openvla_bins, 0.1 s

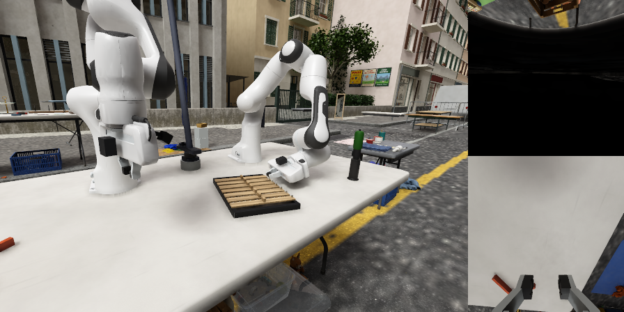R -235 34 512, -2 97 25, 74 18 -64, 30. L 153 79 954, -92 35 -19, 29 26 -92, 6. Camera 355, 2 -97 -25

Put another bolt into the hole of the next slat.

128 128 128 128 128 128 95 128 128 129 128 128 129 18
